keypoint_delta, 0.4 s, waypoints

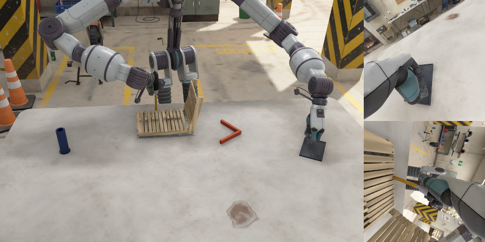R -65 810 1558, 83 44 33, -42 14 90, 0, tips 86 117 97, 31 58 100, 7 49 87. L 573 939 1289, -10 99 7, -3 -7 100, 0, tips 24 -50 133, 28 -66 135, 9 -55 84. Base. Camera 966, 0 54 84, 100 0 0

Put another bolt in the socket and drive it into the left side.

R500502500500499500500499500t498501501i500499495m501502494 L500496500500500500500500500t500498499i500502499m500501499 B500500500
